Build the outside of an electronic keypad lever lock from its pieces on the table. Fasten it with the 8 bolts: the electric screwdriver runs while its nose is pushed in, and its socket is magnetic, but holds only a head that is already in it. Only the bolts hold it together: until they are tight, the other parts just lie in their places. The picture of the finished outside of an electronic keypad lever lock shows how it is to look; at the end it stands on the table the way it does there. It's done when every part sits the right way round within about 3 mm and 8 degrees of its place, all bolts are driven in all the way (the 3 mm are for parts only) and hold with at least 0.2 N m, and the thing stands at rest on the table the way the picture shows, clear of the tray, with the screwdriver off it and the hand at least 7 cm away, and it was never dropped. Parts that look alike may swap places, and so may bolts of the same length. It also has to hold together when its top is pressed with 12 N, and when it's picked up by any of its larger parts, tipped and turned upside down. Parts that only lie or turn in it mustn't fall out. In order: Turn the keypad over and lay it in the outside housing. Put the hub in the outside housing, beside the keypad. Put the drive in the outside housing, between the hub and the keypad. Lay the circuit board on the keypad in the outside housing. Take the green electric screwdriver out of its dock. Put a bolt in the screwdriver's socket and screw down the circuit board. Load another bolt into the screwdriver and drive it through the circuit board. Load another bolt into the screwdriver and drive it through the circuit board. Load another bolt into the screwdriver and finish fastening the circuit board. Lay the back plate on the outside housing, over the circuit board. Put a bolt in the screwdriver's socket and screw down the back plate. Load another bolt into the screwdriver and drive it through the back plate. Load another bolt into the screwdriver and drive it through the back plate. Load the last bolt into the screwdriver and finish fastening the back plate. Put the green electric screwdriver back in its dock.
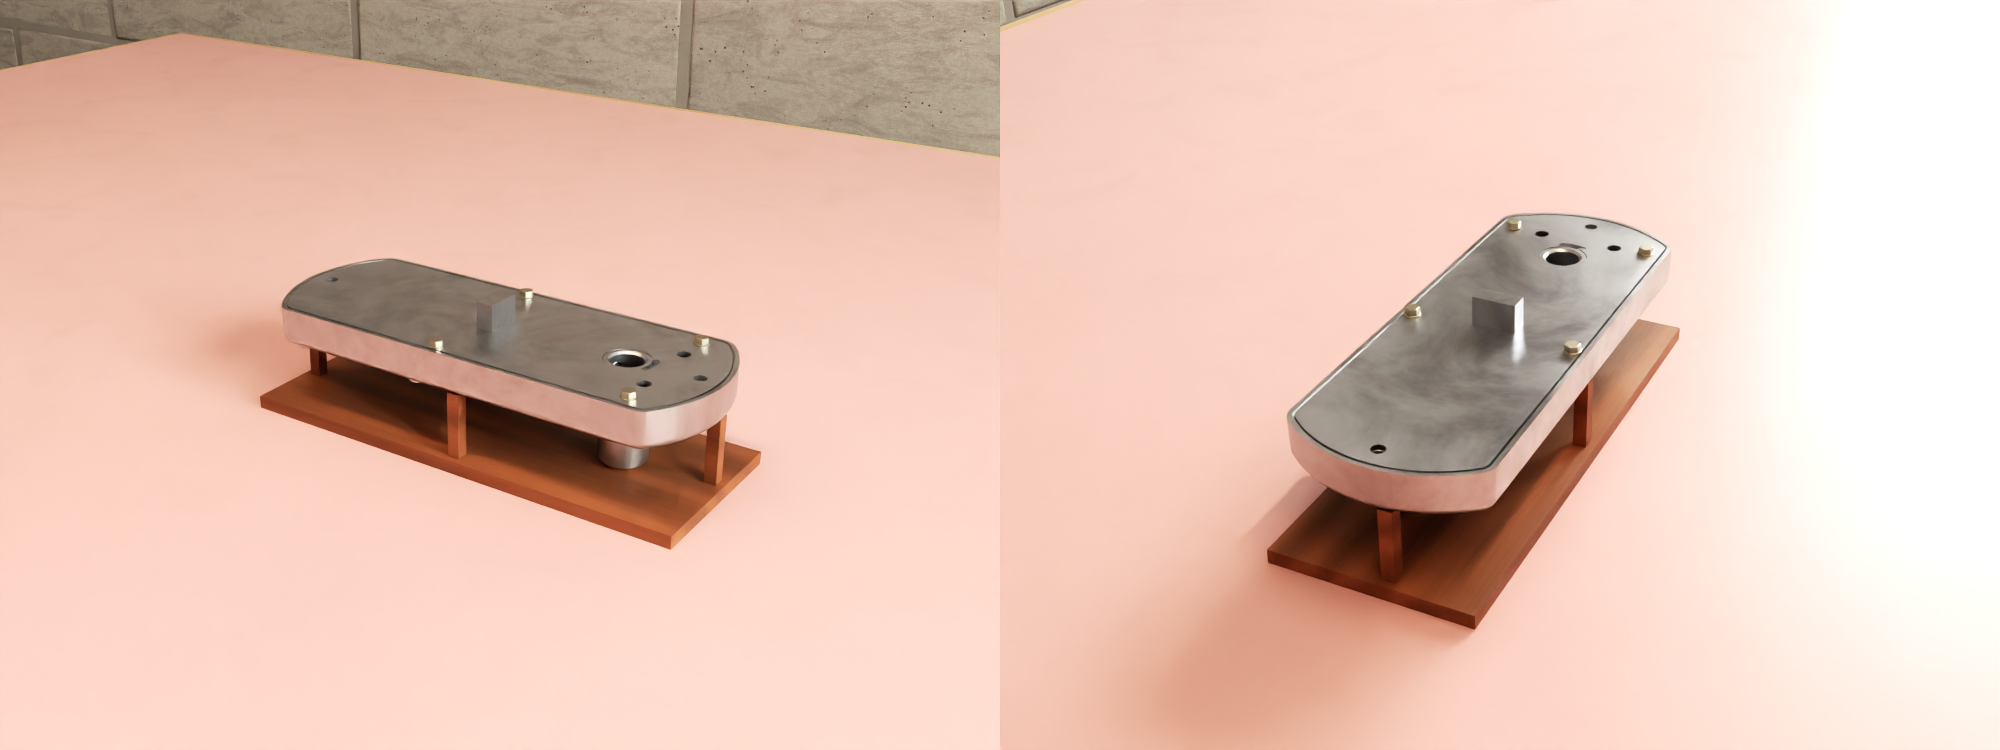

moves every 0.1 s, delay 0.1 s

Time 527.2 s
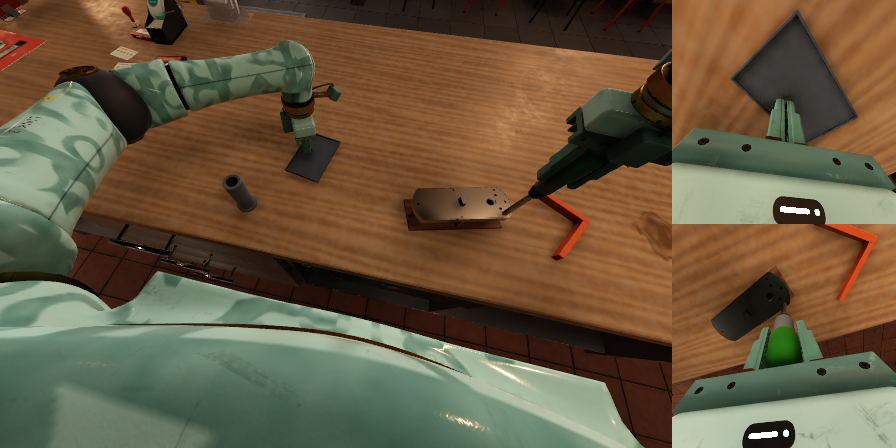C565 R590576305500600500594500466035e631537248 L480620360500600500524500403002e421554319

R500499500
hold
hold
Re500495499
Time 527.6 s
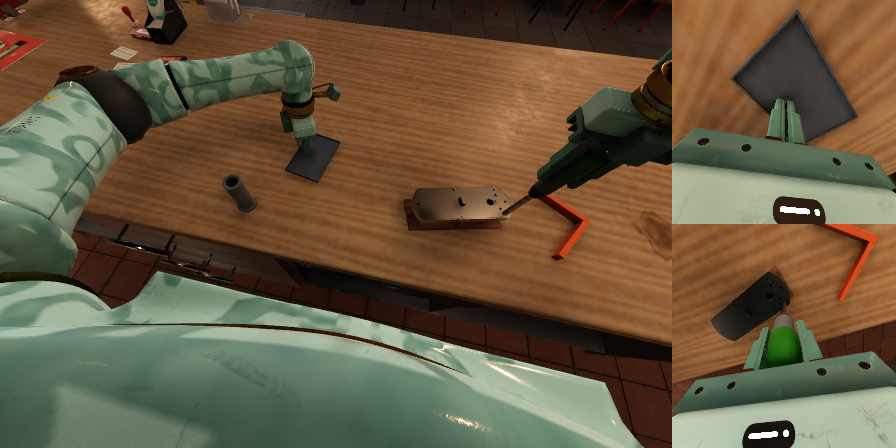C565 R590576305499600500594500466035e631537248 L480620360500600500524500403002e421554319

R499500500
R500501499
R500502499
hold
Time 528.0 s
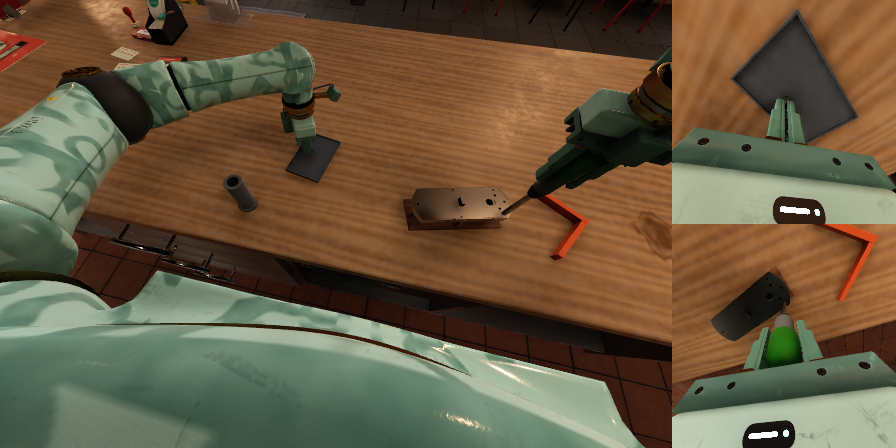C565 R590577306500600500594500466035e631536248 L480620360500600500524500403002e422554319

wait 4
R499502500 L499498500
R499503500 L499494500
L501487500
R500502499 L502482499501500499500
